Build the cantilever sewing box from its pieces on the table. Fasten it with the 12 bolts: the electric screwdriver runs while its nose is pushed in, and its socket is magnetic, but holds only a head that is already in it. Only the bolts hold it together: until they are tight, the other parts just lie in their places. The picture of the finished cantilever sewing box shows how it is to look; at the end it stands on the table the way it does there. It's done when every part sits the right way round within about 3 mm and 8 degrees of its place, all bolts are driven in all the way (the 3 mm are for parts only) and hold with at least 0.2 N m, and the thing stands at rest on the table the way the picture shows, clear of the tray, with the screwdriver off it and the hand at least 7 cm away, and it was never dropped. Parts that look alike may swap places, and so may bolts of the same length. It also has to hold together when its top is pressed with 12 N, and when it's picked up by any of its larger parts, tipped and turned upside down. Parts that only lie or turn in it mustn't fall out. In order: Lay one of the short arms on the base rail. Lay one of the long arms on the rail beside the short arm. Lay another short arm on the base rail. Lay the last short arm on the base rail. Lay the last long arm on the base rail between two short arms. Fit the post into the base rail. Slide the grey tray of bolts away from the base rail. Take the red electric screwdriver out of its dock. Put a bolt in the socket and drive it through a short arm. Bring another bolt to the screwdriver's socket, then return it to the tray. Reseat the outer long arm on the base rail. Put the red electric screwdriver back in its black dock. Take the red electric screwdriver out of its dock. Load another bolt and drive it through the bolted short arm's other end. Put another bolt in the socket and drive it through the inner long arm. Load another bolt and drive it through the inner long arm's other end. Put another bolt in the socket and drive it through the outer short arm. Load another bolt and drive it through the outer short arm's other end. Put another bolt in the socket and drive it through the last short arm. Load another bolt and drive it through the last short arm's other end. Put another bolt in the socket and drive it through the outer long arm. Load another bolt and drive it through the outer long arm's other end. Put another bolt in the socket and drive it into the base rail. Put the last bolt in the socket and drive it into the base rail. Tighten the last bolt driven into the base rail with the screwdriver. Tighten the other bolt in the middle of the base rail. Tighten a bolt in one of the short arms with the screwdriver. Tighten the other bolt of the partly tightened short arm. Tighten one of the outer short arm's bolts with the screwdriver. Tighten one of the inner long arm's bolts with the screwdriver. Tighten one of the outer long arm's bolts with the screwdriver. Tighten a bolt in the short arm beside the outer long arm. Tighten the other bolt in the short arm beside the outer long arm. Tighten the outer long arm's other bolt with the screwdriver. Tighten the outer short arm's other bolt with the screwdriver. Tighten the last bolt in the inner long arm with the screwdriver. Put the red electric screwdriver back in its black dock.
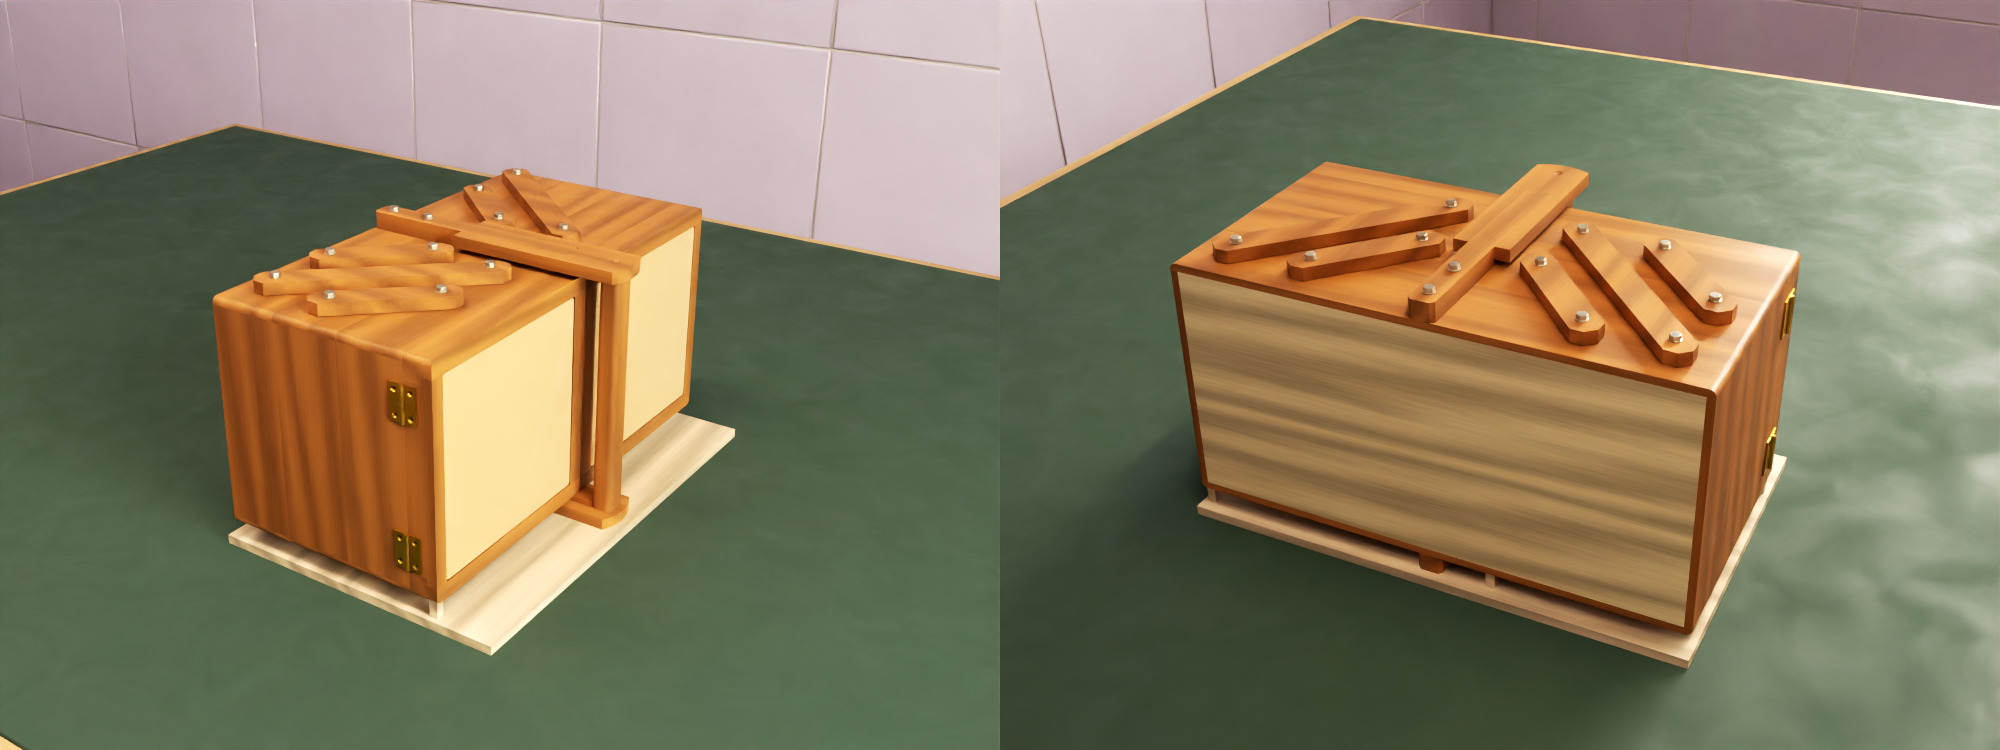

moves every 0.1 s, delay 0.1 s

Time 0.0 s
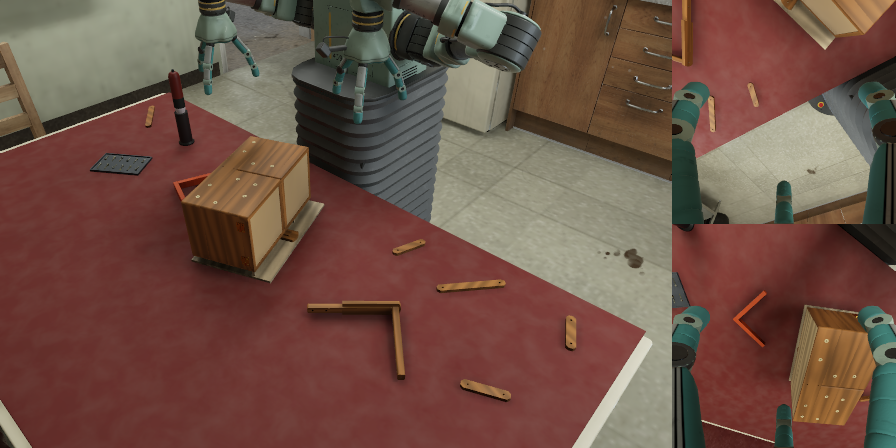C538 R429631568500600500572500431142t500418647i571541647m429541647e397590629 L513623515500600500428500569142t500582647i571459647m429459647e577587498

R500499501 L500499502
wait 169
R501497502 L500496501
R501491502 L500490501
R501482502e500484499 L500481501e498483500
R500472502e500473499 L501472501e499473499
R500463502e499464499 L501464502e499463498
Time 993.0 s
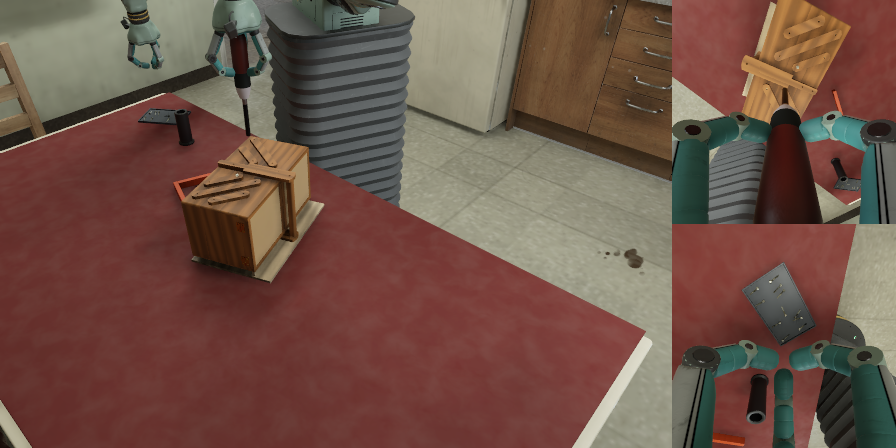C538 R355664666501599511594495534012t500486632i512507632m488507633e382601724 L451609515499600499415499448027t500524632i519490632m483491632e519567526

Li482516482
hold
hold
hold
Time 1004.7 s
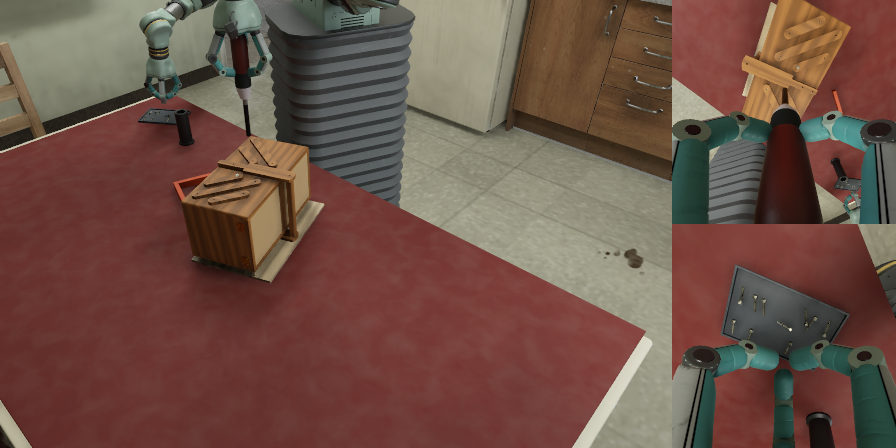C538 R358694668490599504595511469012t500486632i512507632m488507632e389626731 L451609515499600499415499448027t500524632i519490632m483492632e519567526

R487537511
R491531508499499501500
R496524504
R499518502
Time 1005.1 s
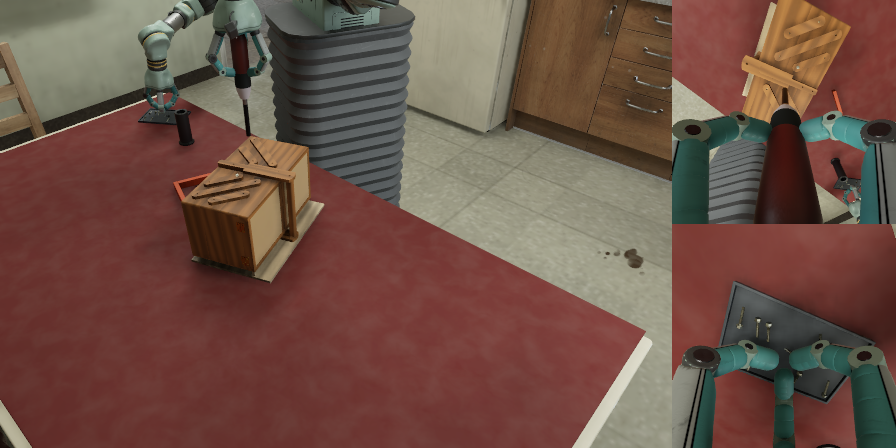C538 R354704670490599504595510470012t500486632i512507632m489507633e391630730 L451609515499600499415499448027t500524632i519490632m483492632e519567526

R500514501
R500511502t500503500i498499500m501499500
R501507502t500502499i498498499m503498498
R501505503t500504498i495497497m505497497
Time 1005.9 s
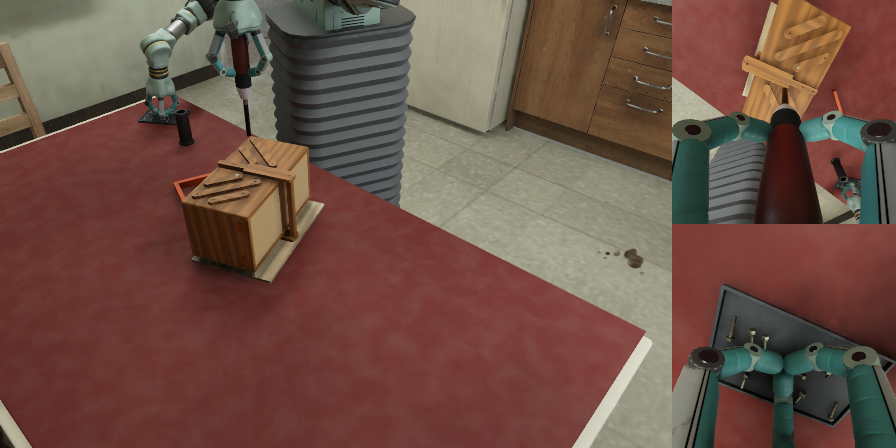C538 R353709671489599503595511470001t500491630i508504629m493503629e392634729 L451609515499600499415499448027t500524632i519490632m483492632e519567526

hold
R501503502
hold
hold
R500503502
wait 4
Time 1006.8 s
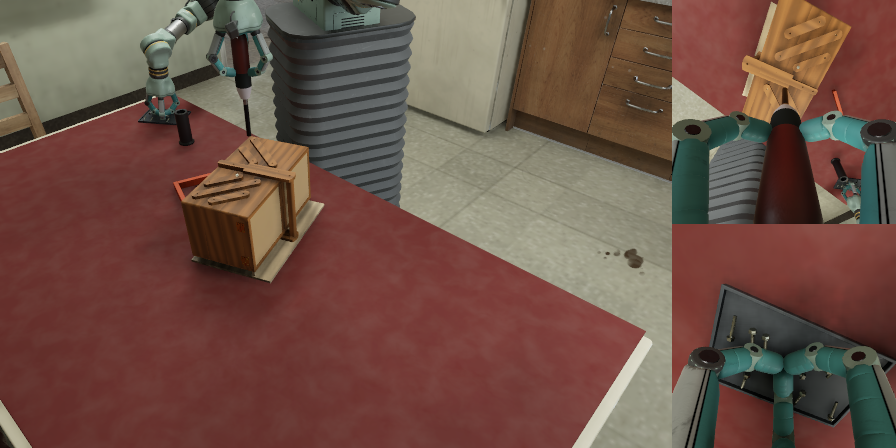C538 R353709671489599503595511470001t500491630i508504629m493503629e392634729 L451609515499600499415499448027t500524632i519490632m483492632e519567526

R501500502
R501496502
R501490502
R501485502t500501500i498500500m502500500
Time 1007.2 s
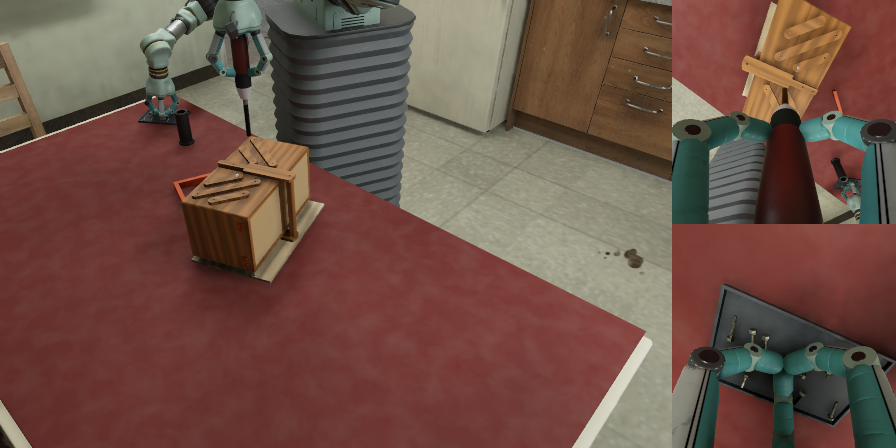C538 R353709671489599503595511471001t500491631i508504630m493503630e392633730 L451609515499600499415499448027t500524632i519490632m483492632e519567526

R501480501
R501501501
R501507501t500502499i497499499m503499499
hold
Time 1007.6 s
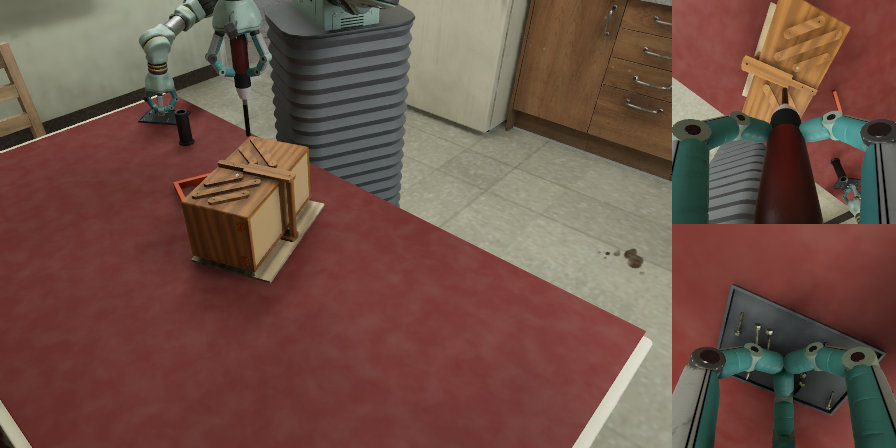C538 R353706671489599503595511470001t500491631i508504630m493503630e391631731 L451609515499600499415499448027t500524632i519490632m483492632e519567526

hold
Lm509508493
hold
hold
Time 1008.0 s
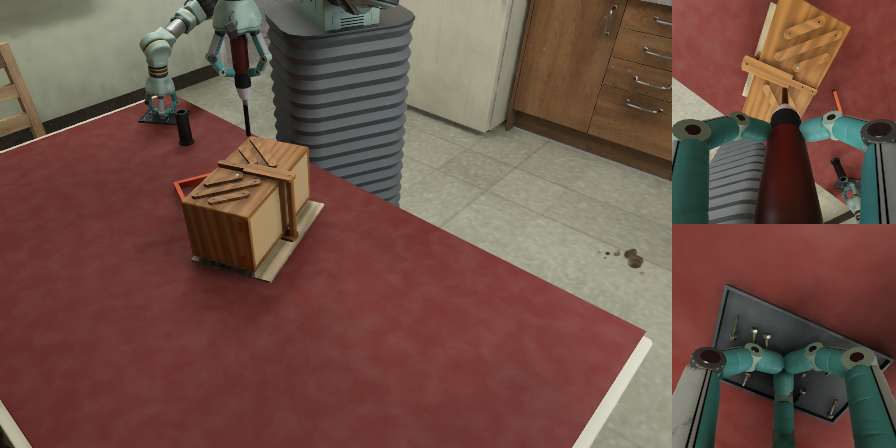C538 R353709671489599503595511470000t500491631i508504631m494503631e392633730 L451609515499600499415499448027t500524632i519490632m483492632e519567526

hold
hold
hold
hold
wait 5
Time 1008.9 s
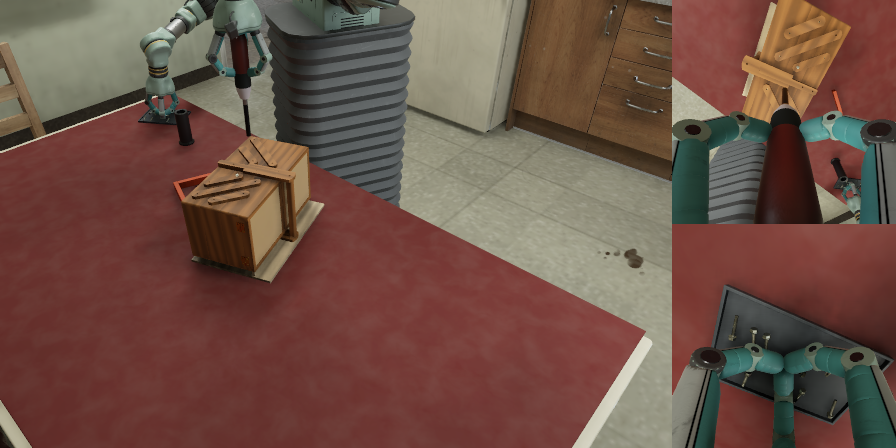C538 R353709671489599503595511470000t500491631i508504631m494503631e392633730 L451609515499600499415499448027t500524632i519490632m483492632e519567526

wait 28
Lm509508494
hold
Li481518480
Lt500483487
hold
hold
hold
hold
hold
hold
hold
hold
hold
hold
hold
hold
hold
hold
hold
hold
hold
hold
hold
hold
hold
hold
hold
hold
hold
R501495501 L497498506499500500500
R501488501 L490499515498500500500
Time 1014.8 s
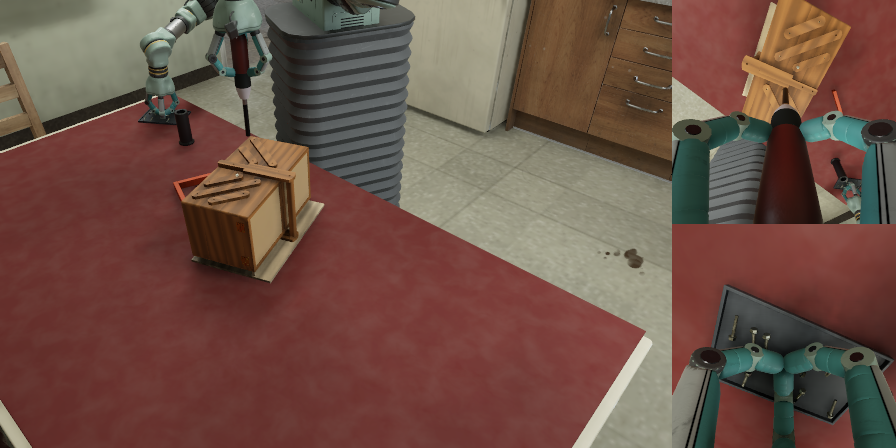C538 R353709671489599503595511470000t500491631i508504631m494503631e392633730 L451609515499600499415499448027t500524632i519490632m482492632e519567526

R501477501 L480500526496499500500
R501467501 L469502539494499500500
R506462495498500497500 L462504548493499500500
R514462484496501492500 L458506555494499500500
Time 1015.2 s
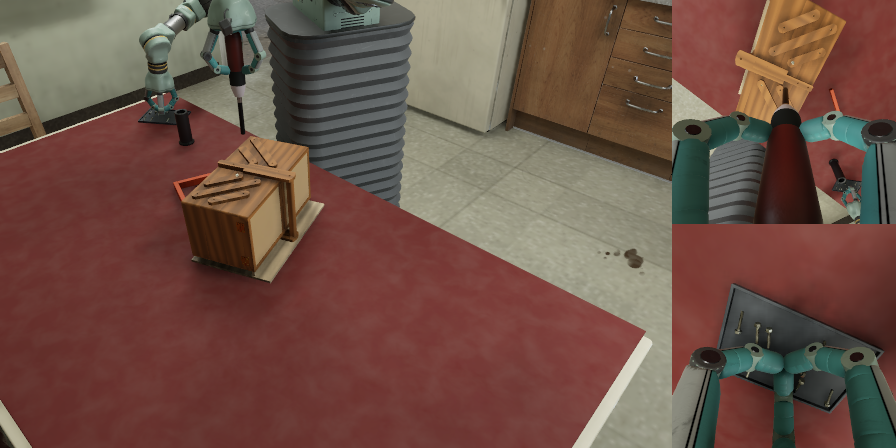C538 R354702671489599503595511470000t500491631i508504631m494503631e390629731 L445610522499600495415497447027t500524632i519490632m482492632e513565526

R524465471493503487500 L458508558495499501500
R531469460490504483500 L459510559
R536472453489504480500 L462512559498500502500
R538474450488504478500 L465512559
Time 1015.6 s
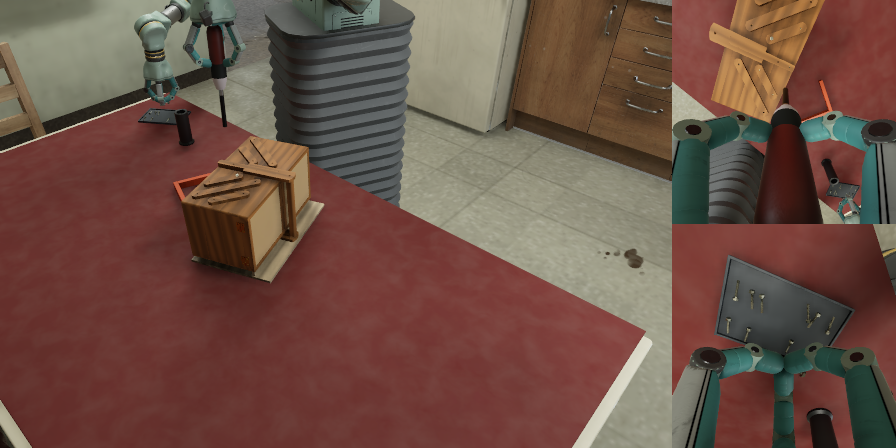C538 R359694664499600497595500468000t500491631i508504631m494503631e389626729 L434612537500599490415494447027t500524632i519491632m482492632e503563528

R539475448487505477500 L467513560500501501500
R538476448487506477500 L468514561502501501500
R539476447487506477500 L469515562503501501500
R539476447487506477500 L470516563504501501500e448504518
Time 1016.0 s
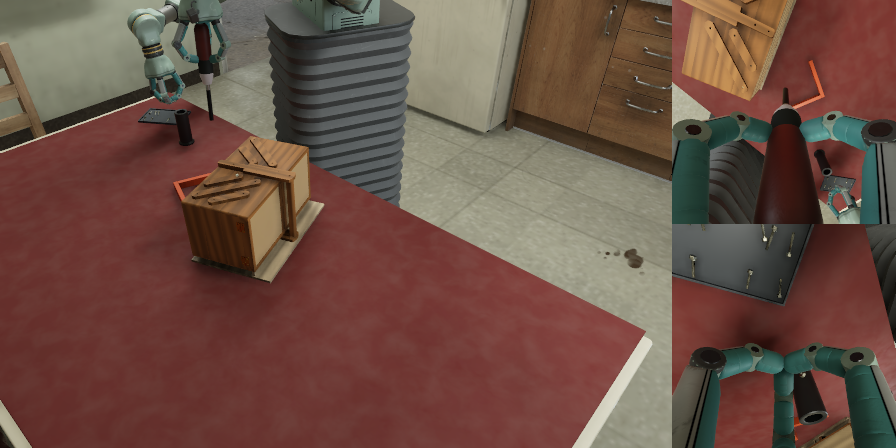C538 R372686646523596482589472465000t500491631i508504631m494503631e389628719 L422617556499599489415493448027t500524632i519491632m482492632e485562532

R539477447486506477500 L472517564505501500500
R539480447486507477500 L474518564506501500500
R537484447487508477500 L477519563506501499500
R536486447487508477500 L481519558506500499500t501483488
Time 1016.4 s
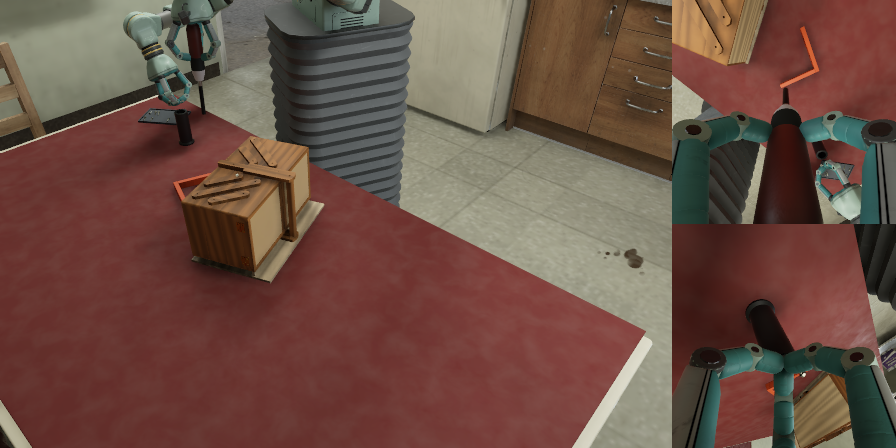C538 R382680631540586469579450465000t500491631i508504631m494503631e390632712 L414623573499600493415495448027t500524632i519491632m482492632e473563536

R535489447487508477500 L485518548505500499500m510507493
R534491448487508477500e522527463 L491516532
R534495449487509477500 L496513518
R534499449488509477500
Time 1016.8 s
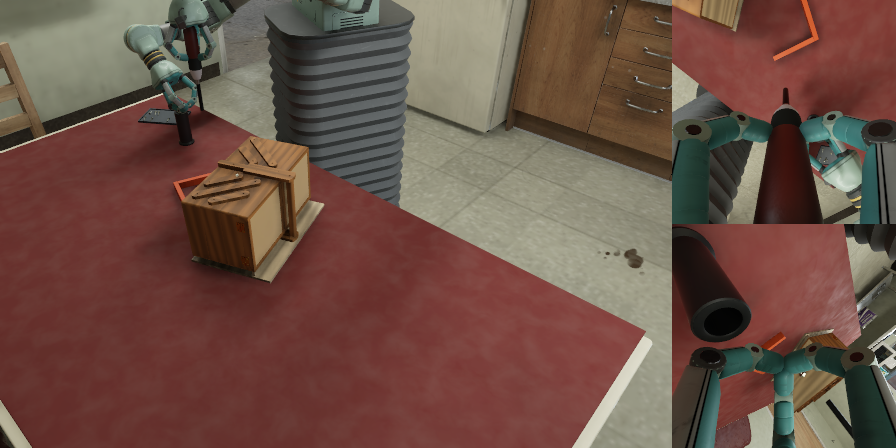C538 R392676614556570455562429467000t500491631i508504631m494503631e394639702 L409629588500600498415499448027t500524632i519491632m482492632e462567542

R533503450488510477500 L501503503
R532504452489510478500
R529505457490510479500 L500498501501500500500
R524504465491508482500
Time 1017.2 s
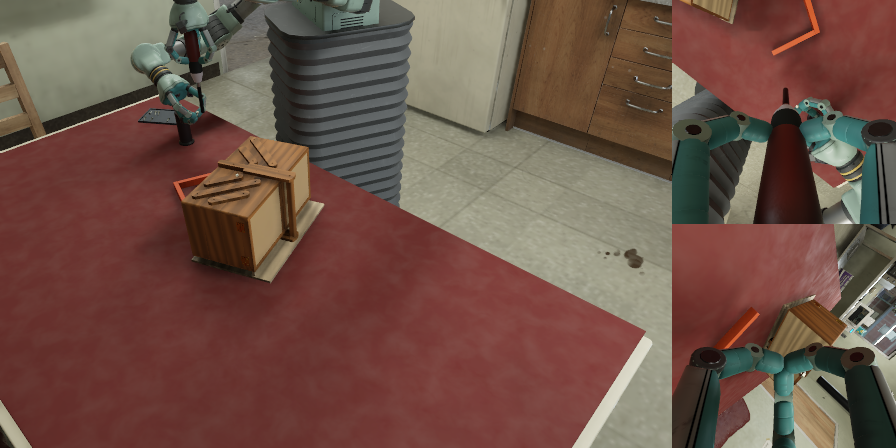C538 R402676598565549442540413472000t500491631i508504631m494503631e403648692 L409631590500600499415499448027t500524632i519491632m482492632e460569542

R518503474493506486500
R512501485
hold
hold
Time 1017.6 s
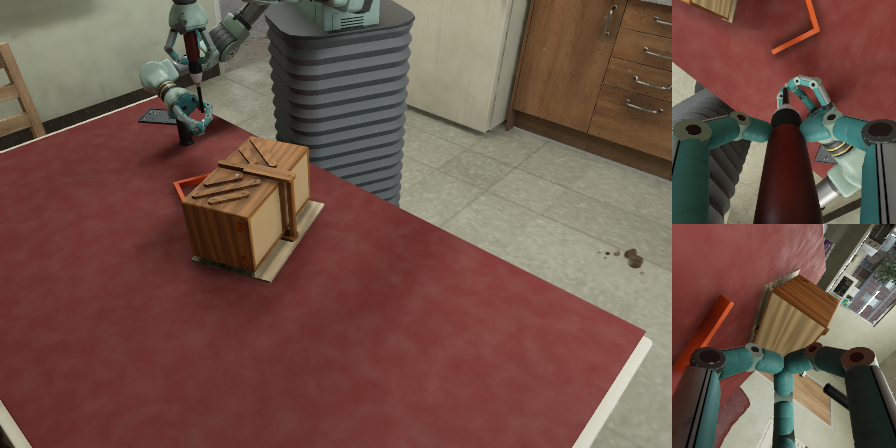C538 R408677588567533434524406477000t500491631i508504631m494503631e409652685 L409631590500600500415500448027t500524632i519491632m482492632e460569542

hold
hold
hold
hold
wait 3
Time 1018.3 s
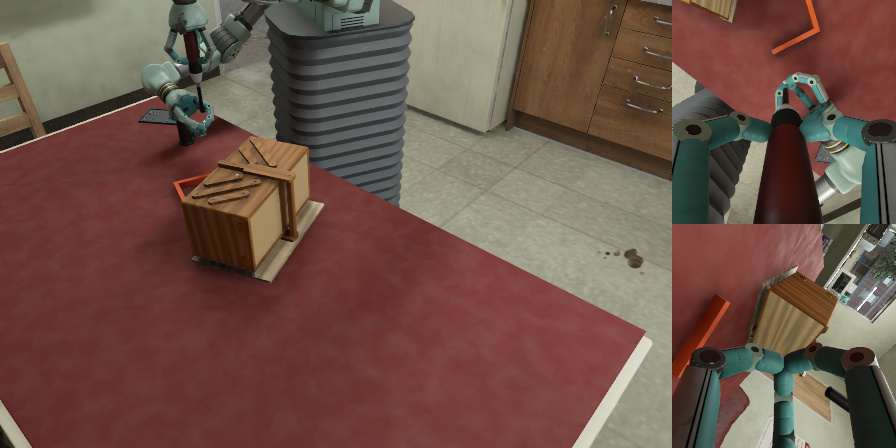C538 R408677587567532433522405478000t500491631i508504631m494503631e410653684 L409631590500600500415500448027t500524632i519491632m482492632e460569542

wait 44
Lm511506493
hold
Lt501482488
hold
hold
Lm510507493
hold
hold
hold
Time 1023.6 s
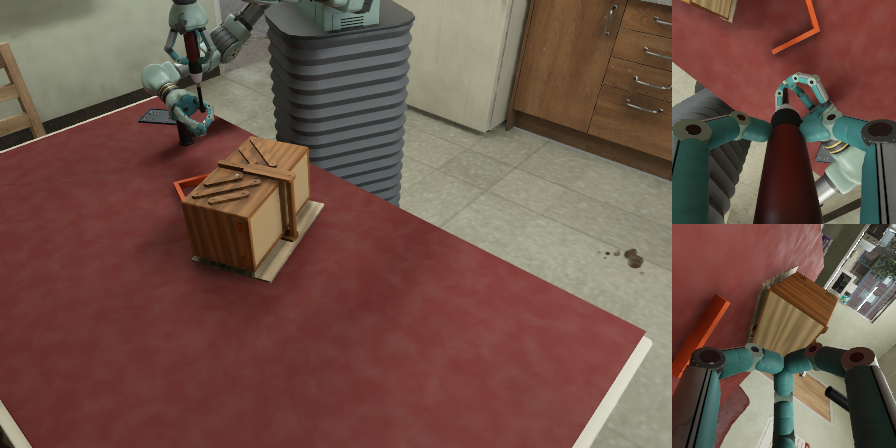C538 R408677587567532433522405478000t500491631i508504631m494503631e410653684 L409631590500600500415500448027t500524632i519491632m483492632e460569542

hold
hold
hold
hold
hold
hold
hold
hold
Lt501483488
hold
hold
hold
hold
hold
hold
hold
hold
hold
hold
hold
hold
hold
hold
hold
hold
hold
hold
hold
hold
hold
hold
hold
hold
hold
hold
Lm510507492
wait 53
L501500500499503500500
L501503499499508500500
L502506497499512500500
L502508496500514500500
L502508496500512500500
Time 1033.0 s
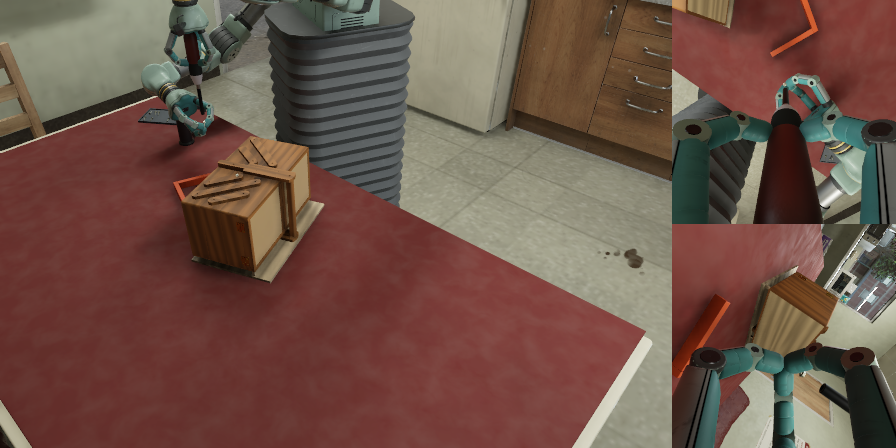C538 R408677588567532433522405478000t500491631i508504631m494503631e410653684 L409633589500600499410500456027t500524632i519491632m483492632e461570542

L502507498
L502505500
hold
hold
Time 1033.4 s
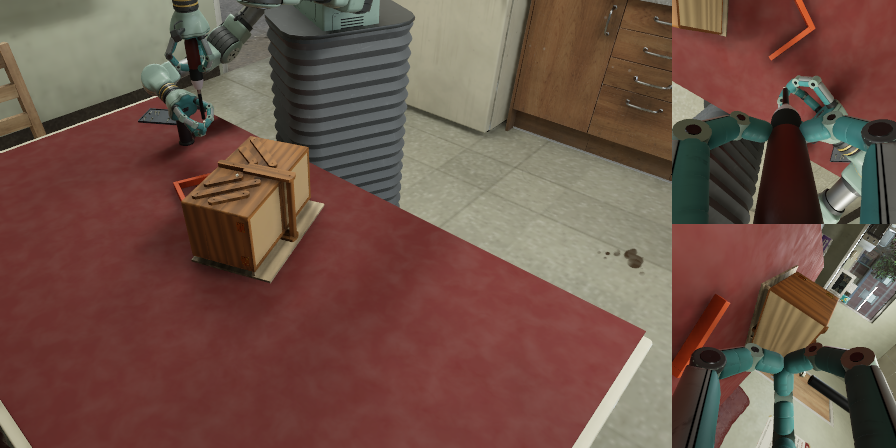C538 R408677587567532433522405478000t500491631i508504631m494503631e410653684 L409636588500600499407500462027t500524632i519491632m483492632e461571541

L501499501
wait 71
Lt501483489
hold
hold
hold
hold
L501498502
hold
L500499502
L500500502
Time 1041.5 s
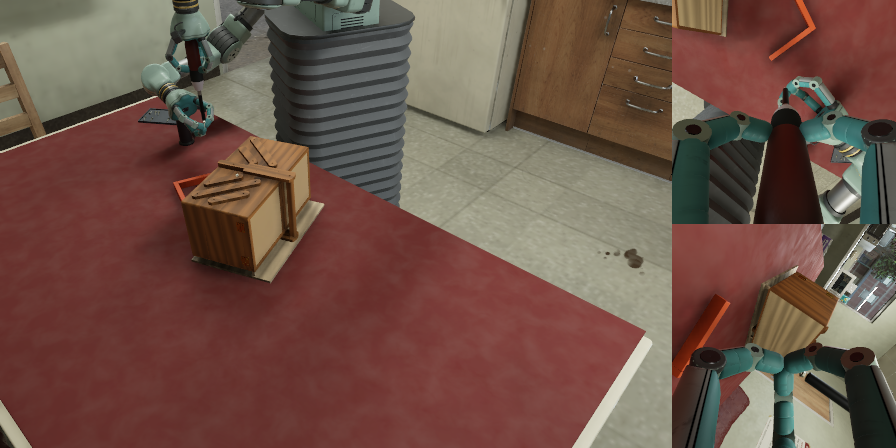C538 R408677587567532433522405478000t500491631i508504631m494503631e410653684 L409636588500600499407500462027t500524632i519491632m483492632e461571541

hold
L501500502
hold
L501499502
